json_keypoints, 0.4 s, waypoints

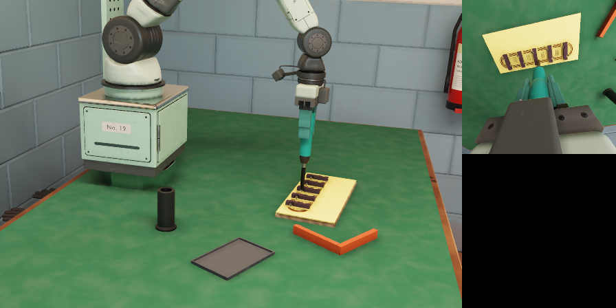R 447 0 176, 0 -1 -100, -12 -99 1, 34. Camera 577 -1385 552, -21 93 -31, 97 24 4
{"arm": {"points": [447.4, 0.7, 296.3, 450.5, 26.6, 176.0, 443.8, -27.0, 176.5]}}

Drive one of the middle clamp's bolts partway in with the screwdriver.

{"arm": {"points": [446.9, 1.4, 292.6, 448.1, 9.8, 172.5, 445.5, -10.3, 172.8]}}
